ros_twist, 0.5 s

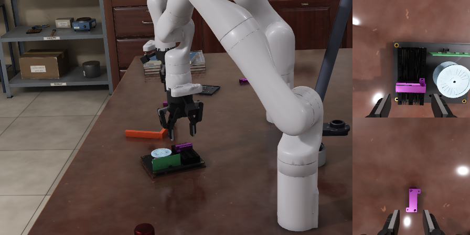R 459 -482 847, 0 0 -100, -12 -99 0, 34. L 365 -24 851, 0 -2 -100, 89 45 -1, 58. Camera 175 1571 1524, 12 -92 -36, -99 -10 -7

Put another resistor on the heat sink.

right_twist: {linear: {x: 0.000, y: 0.000, z: 0.000}, angular: {x: 0.00, y: 0.00, z: 0.00}}
right_gripper: {position: 0.034}
left_twist: {linear: {x: 0.021, y: 0.000, z: 0.073}, angular: {x: -0.46, y: 0.22, z: 0.88}}
left_gripper: {position: 0.066}
